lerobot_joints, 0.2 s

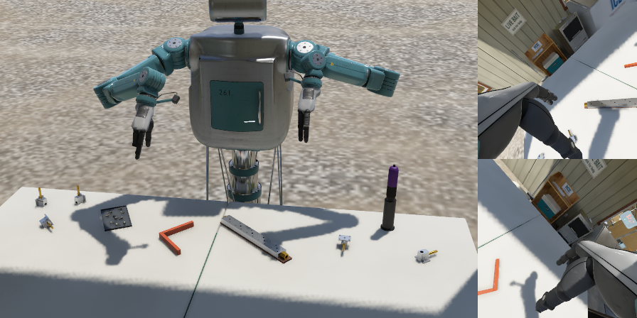R joints 68 43 -53 113 42 -99 51, 518 -233 1096, -1 -12 -99, 100 -5 -1, 53, tips 15 0 126, 16 92 127, 6 44 73. L joints 61 70 -41 142 63 -93 62, 385 267 1129, -1 0 -100, -100 0 1, 96, tips 15 12 123, 21 -106 124, 4 -106 125. Torso joints 379. Base. Camera 2077 370 1841, -89 -17 -43, -17 98 -2
{"right_j1.pos": 67.7, "right_j2.pos": 43.3, "right_j3.pos": -53.2, "right_j4.pos": 112.8, "right_j5.pos": 42.2, "right_j6.pos": -98.8, "right_j7.pos": 51.2, "right_grip.pos": 55, "right_thumb_x.pos": 15.3, "right_thumb_y.pos": -0.2, "right_thumb_z.pos": 126.1, "right_index_x.pos": 15.6, "right_index_y.pos": 91.9, "right_index_z.pos": 127.2, "right_middle_x.pos": 6.2, "right_middle_y.pos": 43.6, "right_middle_z.pos": 73.0, "left_j1.pos": 61.4, "left_j2.pos": 69.9, "left_j3.pos": -41.4, "left_j4.pos": 142.4, "left_j5.pos": 62.8, "left_j6.pos": -93.2, "left_j7.pos": 62.2, "left_grip.pos": 100, "left_thumb_x.pos": 15.2, "left_thumb_y.pos": 12.0, "left_thumb_z.pos": 123.1, "left_index_x.pos": 21.2, "left_index_y.pos": -105.7, "left_index_z.pos": 124.2, "left_middle_x.pos": 4.1, "left_middle_y.pos": -106.2, "left_middle_z.pos": 125.3, "t1.pos": 378.8, "forward.pos": 0.0, "left.pos": 0.0, "turn_left.pos": 0.0}

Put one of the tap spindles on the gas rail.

{"right_j1.pos": 63.8, "right_j2.pos": 49.7, "right_j3.pos": -53.4, "right_j4.pos": 115.7, "right_j5.pos": 40.4, "right_j6.pos": -97.4, "right_j7.pos": 50.2, "right_grip.pos": 21, "right_thumb_x.pos": 15.9, "right_thumb_y.pos": 24.5, "right_thumb_z.pos": 126.2, "right_index_x.pos": 16.1, "right_index_y.pos": 68.2, "right_index_z.pos": 127.2, "right_middle_x.pos": 6.1, "right_middle_y.pos": 43.6, "right_middle_z.pos": 70.0, "left_j1.pos": 61.5, "left_j2.pos": 69.8, "left_j3.pos": -41.5, "left_j4.pos": 142.4, "left_j5.pos": 62.7, "left_j6.pos": -93.3, "left_j7.pos": 62.1, "left_grip.pos": 100, "left_thumb_x.pos": 15.2, "left_thumb_y.pos": 12.0, "left_thumb_z.pos": 123.1, "left_index_x.pos": 21.2, "left_index_y.pos": -105.7, "left_index_z.pos": 124.2, "left_middle_x.pos": 4.1, "left_middle_y.pos": -106.2, "left_middle_z.pos": 125.3, "t1.pos": 378.8, "forward.pos": 0.0, "left.pos": 0.0, "turn_left.pos": 0.0}
